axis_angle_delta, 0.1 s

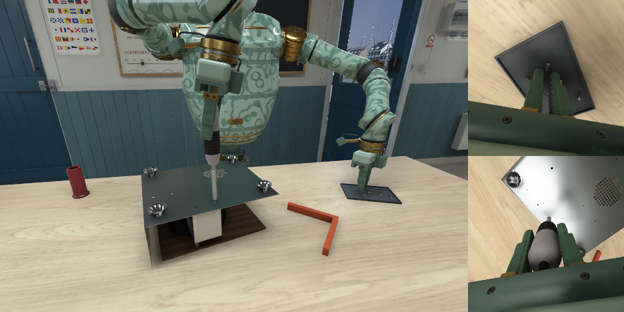R 572 -111 265, -5 -19 -98, -97 24 0, 31. L 424 367 26, -1 0 -100, -50 87 0, 9. Base. Camera 980 -120 364, -93 13 -35, 14 99 -1

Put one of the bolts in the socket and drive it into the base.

right position: 0.0 0.0 -0.1; gripper: 2.1
left position: 0.0 0.0 0.0; gripper: 1.0
